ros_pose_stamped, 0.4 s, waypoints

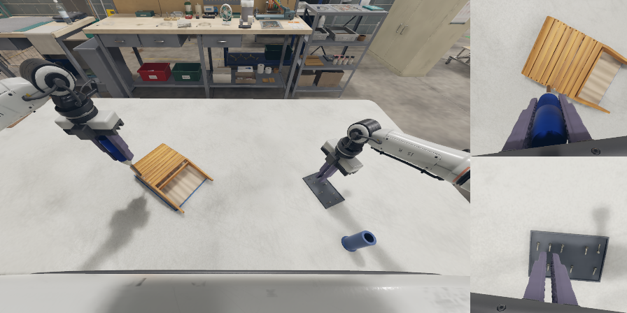R 480 -358 36, -1 5 -100, -95 -32 0, 9. L 468 377 197, 1 0 -100, -1 -100 0, 37. Base. Head 0 52. Camera 145 0 607, 62 0 -79, 0 -100 0
right_pose: {position: {x: 0.4796, y: -0.3583, z: 0.0359}, orientation: {x: -0.811, y: 0.585, z: 0.022, w: 0.017}}
right_gripper: {position: 0.0093}
left_pose: {position: {x: 0.4679, y: 0.3766, z: 0.1965}, orientation: {x: 1.000, y: -0.004, z: 0.004, w: 0.001}}
left_gripper: {position: 0.0366}
base: {forward: 0.0000, left: 0.0000, turn_left: 0.000}
head: {pan: 0.002, tilt: 0.907}

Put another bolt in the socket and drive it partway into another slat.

right_pose: {position: {x: 0.4800, y: -0.3581, z: 0.0361}, orientation: {x: -0.811, y: 0.585, z: 0.022, w: 0.017}}
right_gripper: {position: 0.0097}
left_pose: {position: {x: 0.4678, y: 0.3766, z: 0.1936}, orientation: {x: 1.000, y: -0.006, z: 0.002, w: 0.003}}
left_gripper: {position: 0.0001}
base: {forward: -0.0001, left: 0.0000, turn_left: 0.000}
head: {pan: 0.003, tilt: 0.909}
